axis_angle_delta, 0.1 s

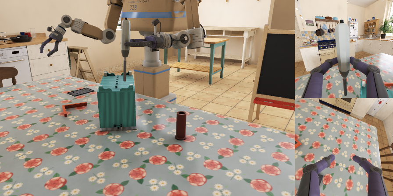R 525 -401 271, 66 -9 -74, 15 -96 25, 45, tips 0 -31 146, 0 31 146. L 604 362 384, 91 -42 1, -42 -91 0, 23, tips 0 20 145, 0 -19 146. Base. Camera 1268 1015 494, -72 -61 -33, -64 77 -1

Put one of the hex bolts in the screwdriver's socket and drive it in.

right position: 0.0 0.0 -1.5; rotation: -0.07 -0.82 -0.56 0.1; gripper: 4.6; thumb: 0.0 0.0 0.0; index: 0.0 0.0 0.0
left position: 0.0 0.0 -1.5; rotation: 0.56 -0.82 -0.12 0.1; gripper: 0.8; thumb: 0.0 -2.6 -1.2; index: 0.0 3.9 -2.2
